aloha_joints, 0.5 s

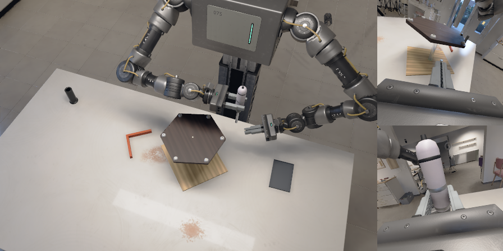R joints 48 23 -76 120 -16 -2 -125, 349 134 393, -9 100 0, 100 9 0, 34. L joints 44 61 -122 119 35 10 -137, 327 172 187, 43 -88 -23, -88 -46 13, 2. Torso joints 864. Base. Camera 1138 277 1402, -50 -24 -83, -40 92 -3
[0.763, 1.071, -2.124, 2.081, 0.606, 0.177, -2.400, 0.02, 0.839, 0.398, -1.334, 2.089, -0.272, -0.033, -2.183, 0.31, 0.864, 0.000, 0.000, 0.000]

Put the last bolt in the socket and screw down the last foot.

[0.781, 1.022, -2.120, 2.132, 0.651, 0.162, -2.532, 0.04, 0.807, 0.371, -1.354, 2.088, -0.260, -0.062, -2.223, 0.00, 0.865, 0.000, 0.000, 0.000]
